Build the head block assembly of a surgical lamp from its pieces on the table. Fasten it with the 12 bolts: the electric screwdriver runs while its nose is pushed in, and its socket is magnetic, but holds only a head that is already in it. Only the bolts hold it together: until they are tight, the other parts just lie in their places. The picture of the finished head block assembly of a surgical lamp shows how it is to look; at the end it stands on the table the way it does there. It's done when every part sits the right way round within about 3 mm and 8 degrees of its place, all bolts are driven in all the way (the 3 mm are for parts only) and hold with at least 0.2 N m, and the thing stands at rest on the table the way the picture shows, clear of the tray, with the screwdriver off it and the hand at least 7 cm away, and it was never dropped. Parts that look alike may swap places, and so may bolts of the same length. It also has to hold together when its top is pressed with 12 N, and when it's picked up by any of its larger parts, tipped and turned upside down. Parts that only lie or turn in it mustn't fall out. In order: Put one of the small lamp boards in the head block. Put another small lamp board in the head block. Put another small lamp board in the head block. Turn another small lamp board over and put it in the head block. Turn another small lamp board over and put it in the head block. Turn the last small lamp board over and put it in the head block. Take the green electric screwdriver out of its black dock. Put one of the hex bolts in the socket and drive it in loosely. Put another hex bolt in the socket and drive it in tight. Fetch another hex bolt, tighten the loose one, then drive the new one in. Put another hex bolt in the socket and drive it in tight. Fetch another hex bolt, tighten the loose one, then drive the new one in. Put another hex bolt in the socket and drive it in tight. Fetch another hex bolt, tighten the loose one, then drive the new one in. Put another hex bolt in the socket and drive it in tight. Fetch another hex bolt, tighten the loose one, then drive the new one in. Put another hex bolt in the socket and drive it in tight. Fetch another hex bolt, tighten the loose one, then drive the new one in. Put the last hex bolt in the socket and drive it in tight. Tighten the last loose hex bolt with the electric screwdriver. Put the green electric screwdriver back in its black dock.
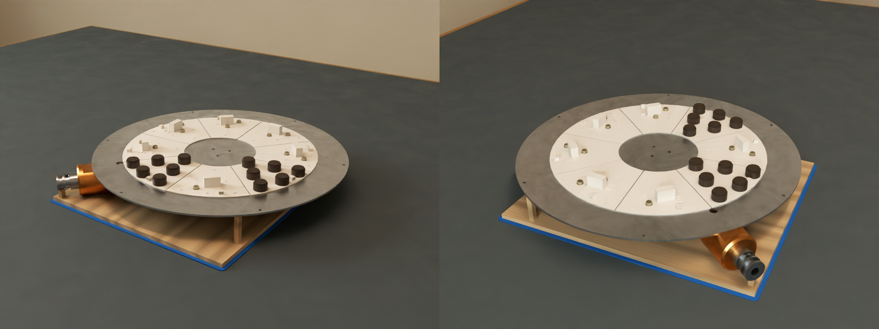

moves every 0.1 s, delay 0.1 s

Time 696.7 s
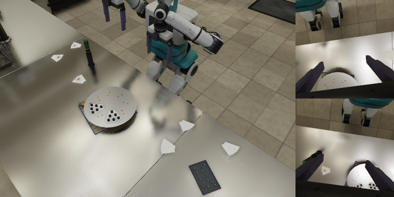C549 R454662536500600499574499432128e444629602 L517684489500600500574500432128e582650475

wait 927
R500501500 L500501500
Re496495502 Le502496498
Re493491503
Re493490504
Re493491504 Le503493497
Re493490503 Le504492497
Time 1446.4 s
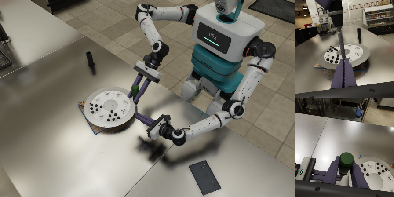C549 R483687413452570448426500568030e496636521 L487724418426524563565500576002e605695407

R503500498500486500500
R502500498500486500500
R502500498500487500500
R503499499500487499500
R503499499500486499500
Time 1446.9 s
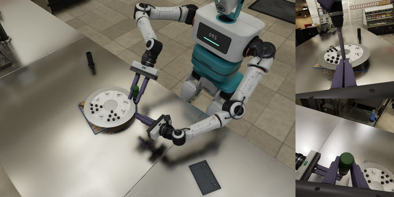C549 R484687412465571438412499548030e493638528 L487724418426523563565500576002e605695407

R503499499500488500500
R502500499500493500500
hold
hold
hold
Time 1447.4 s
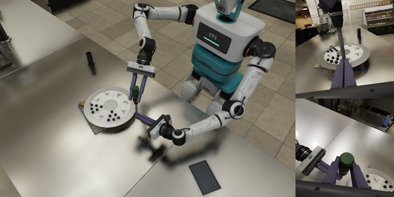C549 R485687411477571433405499532030e492640532 L487724418426523563565500576001e605695407

hold
hold
hold
hold
hold
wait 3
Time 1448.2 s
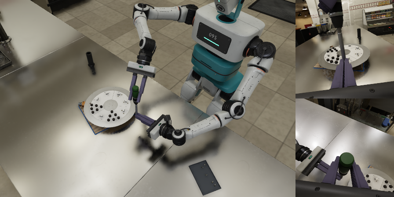C549 R485687412476571434405499533030e492640532 L487724418426523563565500576001e605695407

hold
hold
hold
hold
hold
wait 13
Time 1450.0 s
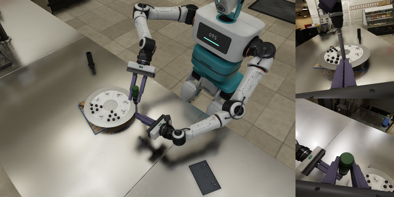C549 R485687411476571434405499533030e492640531 L487724418426523563565500576001e605695407

hold
hold
hold
hold
hold
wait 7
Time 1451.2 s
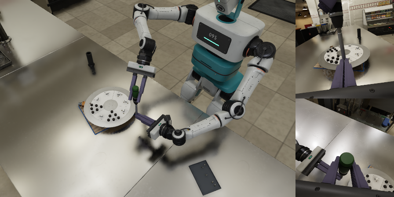C549 R485687411476571434405499533030e492640531 L487724418426523563565500576001e605695407

R500499500499500499500
hold
hold
R501499500
hold
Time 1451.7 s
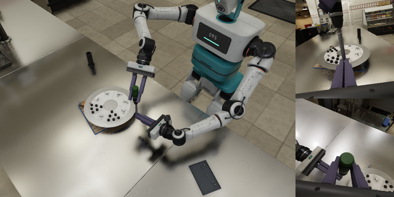C549 R485687412477571433405500533030e491640532 L487724418426523563565500576002e605695407

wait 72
L500500500500500500514
L500500500500500500508
hold
hold
R500499501500500500500
R499495502 L504501497
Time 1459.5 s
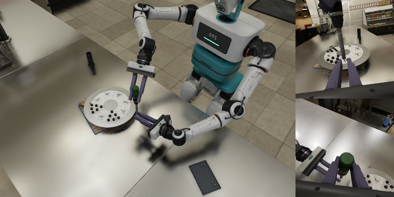C549 R485687411477571433405500533030e491640532 L487724418426523563565500576016e605695407

R497489503e501491503 L510501492501500499500
R488491513 L515501488503498495500
R476499524 L516502486505495491500
R468505532500501500500 L515503487507494488500
R466508535 L514503489509493486500
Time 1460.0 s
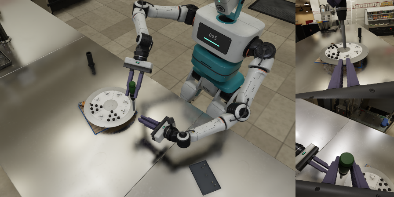C549 R480685417477571433405500533030e490639538 L493725413425526561562492578010e611695403

R466508536 L513503489509492485500
R466508537 L513504488509493485500
R465508537500501500500e500505532 L514503488509493485500
R464509537 L515503489509493485500
R465508536501501500500 L515502489509493486500
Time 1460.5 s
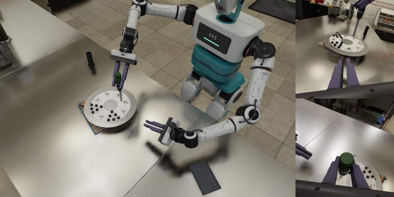C549 R461690438476571433406500534030e489644557 L500727406426538556544463582010e620692397

R465509536501501500500 L514502489508493486500
R467511535 L514504489508492485500
R471511532500501501500 L514503489509492485500
R478513524 L514503489509493485500
R486516515 L514503489509493485500
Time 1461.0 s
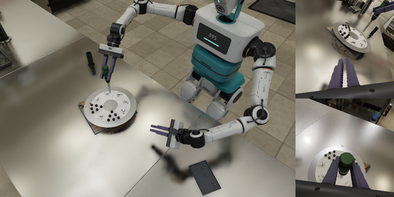C549 R443695457475571434406500535030e490649571 L508728400430549552518441579010e625687392

R493517507e501503503 L514503488508491486500
R498517502 L515503489507490487500
R501511500 L514502489507489488500
R501504500 L514503488507488488500
L514503488506488488500
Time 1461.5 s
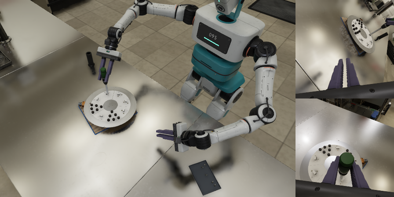C549 R439704461474571434407499535030e491652573 L516730394436559549487429569010e629681389

L514503489506487488500
L514502488506486488500
L514502488506486489500
L514502488505487489500
L514503488505487488500
